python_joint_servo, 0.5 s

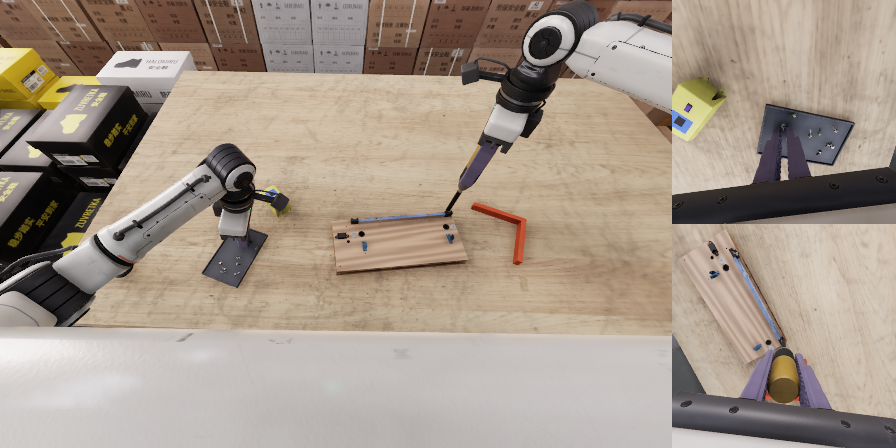R joints 84 46 -87 85 86 -88 -21, 523 -279 172, 0 0 -100, 87 -50 0, 34. L joints 36 30 -51 95 38 -105 136, 439 232 17, -1 21 -98, -100 -2 0, 9. Torso joints 400. Base. Camera 138 1 594, 52 1 -86, 1 -100 0
right.servo_j([1.462, 0.806, -1.516, 1.487, 1.495, -1.544, -0.370])
right.gripper.move(0.034)
left.servo_j([0.634, 0.530, -0.898, 1.661, 0.661, -1.838, 2.374])
left.gripper.move(0.009)
torso.move(0.400)
base.move(0.000, 0.000, 0.000)

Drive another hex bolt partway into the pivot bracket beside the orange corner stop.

right.servo_j([1.457, 0.809, -1.517, 1.490, 1.492, -1.539, -0.369])
right.gripper.move(0.024)
left.servo_j([0.632, 0.531, -0.899, 1.660, 0.661, -1.835, 2.373])
left.gripper.move(0.010)
